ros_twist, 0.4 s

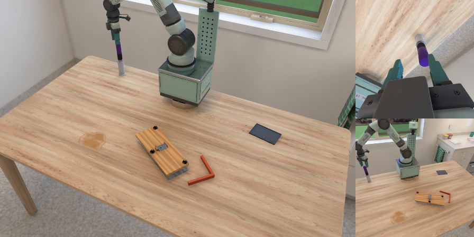R -33 -491 265, 1 -1 -100, -62 -79 0, 56. Camera 1369 608 1160, -68 -32 -66, -44 90 1

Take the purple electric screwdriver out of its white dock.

twist: {linear: {x: -0.051, y: -0.013, z: -0.013}, angular: {x: 0.01, y: 0.01, z: -0.12}}
gripper: {position: 0.056}
